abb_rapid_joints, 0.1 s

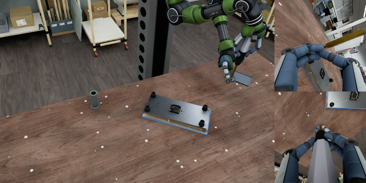R joints -5 25 99 22 -93 151, 621 -138 1093, -6 -2 -100, -75 -66 6, 19, tips 0 -17 145, 12 17 145, -12 19 145. L joints -26 19 38 141 -66 0, 606 -148 932, 72 -66 -21, -23 -52 83, 0, tips 0 4 129, 12 -4 130, -12 -5 131. Torso joints 743. Base. Camera 1071 -1044 1683, -59 44 -68, 59 81 2
T_ROB_R: MoveAbsJ [-4.8,25.2,98.8,21.5,-93.4,151.2], vmax, fine, tool0;
T_ROB_R: g_MoveTo 18.6;
T_ROB_R: Set_thumb [0.0,-17.4,144.7];
T_ROB_R: Set_index [11.5,17.1,145.5];
T_ROB_R: Set_middle [-11.5,19.5,145.5];
T_ROB_L: MoveAbsJ [-25.9,18.6,38.0,141.3,-65.9,-0.1], vmax, fine, tool0;
T_ROB_L: g_MoveTo 0.0;
T_ROB_L: Set_thumb [0.0,4.3,128.7];
T_ROB_L: Set_index [11.5,-3.5,130.0];
T_ROB_L: Set_middle [-11.5,-4.7,130.9];
Set_torso [742.6];
Set_base [0.0,0.0,0.0];

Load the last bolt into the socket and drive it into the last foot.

T_ROB_R: MoveAbsJ [-4.8,25.0,98.9,21.5,-93.4,151.2], vmax, fine, tool0;
T_ROB_R: g_MoveTo 3.8;
T_ROB_R: Set_thumb [0.0,10.4,129.9];
T_ROB_R: Set_index [11.5,-6.1,134.6];
T_ROB_R: Set_middle [-11.5,-3.5,135.6];
T_ROB_L: Set_thumb [0.0,3.6,128.6];
T_ROB_L: Set_index [11.5,-3.3,129.8];
T_ROB_L: Set_middle [-11.5,-3.8,130.4];
Set_base [0.0,0.2,0.0];
